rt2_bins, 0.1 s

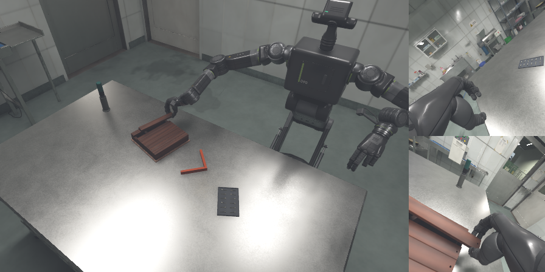R 448 -641 78, 12 -21 -97, -22 -96 18, 21, tips 14 25 125, 23 61 125, 5 61 125, -10 43 56, -22 42 50. L 488 302 274, 30 -7 -95, -93 20 -31, 36, tips 15 -21 125, 24 -72 126, 7 -72 126, -10 -40 66, -21 -39 60. Base. Camera 1378 213 1059, -61 -41 -68, -56 83 1

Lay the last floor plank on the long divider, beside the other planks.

0 127 127 126 128 127 129 238 128 128 128 128 128 128 128 128 128 128 128 128 128 128 128 128 128 128 128 128 128 160 128 128 128 128 128 128 128 128 128 128 128 128 128 128 128 128 128 128
